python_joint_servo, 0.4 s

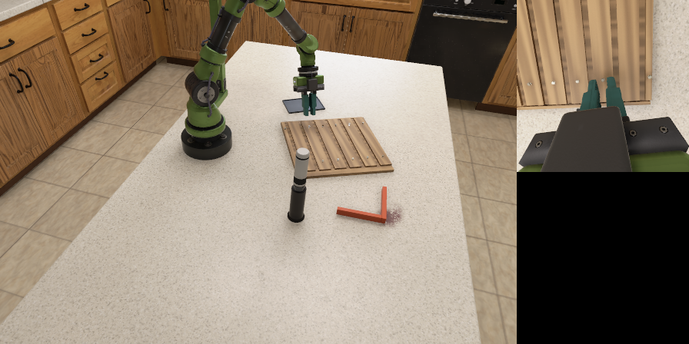R joints -41 23 4 115 -46 61 109, 309 192 78, 19 -33 -92, -86 -51 0, 14. Camera 465 -930 772, -22 72 -66, 95 30 1
arm.servo_j([-0.719, 0.402, 0.071, 2.004, -0.811, 1.072, 1.895])
arm.gripper.move(0.014)

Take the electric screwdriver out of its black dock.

arm.servo_j([-0.667, 0.239, 0.021, 2.068, -0.856, 1.174, 1.772])
arm.gripper.move(0.058)
